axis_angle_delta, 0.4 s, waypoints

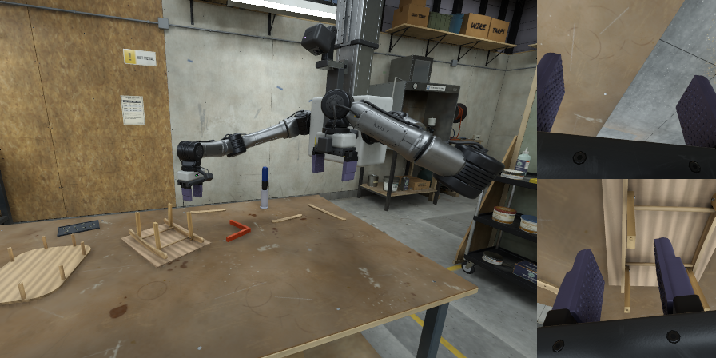R 643 -189 202, 0 0 -100, 88 47 0, 44. L 415 291 370, -1 0 -100, 0 100 0, 94. Base. Camera 941 737 519, -56 -79 -25, -82 57 3

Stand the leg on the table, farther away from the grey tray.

right position: 0.7 -0.5 -4.5; rotation: 0.01 -0.02 -1.00 12.2
left position: 0.0 0.0 0.0
base: 0.0 0.0 0.0
